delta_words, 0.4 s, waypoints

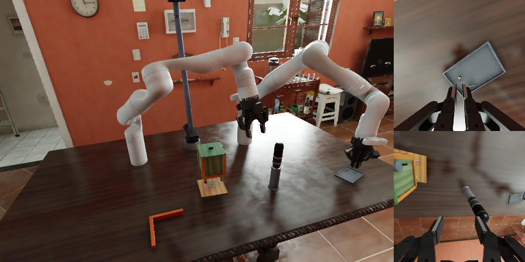R 220 384 777, 22 96 -16, 92 -15 37, 58. L 726 612 842, 0 100 -1, -100 0 5, 10. Camera 665, -2 43 90, 100 5 0

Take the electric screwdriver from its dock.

R right 53 down 5 away 2 tipnear 10 ccw 27 tipleft 1
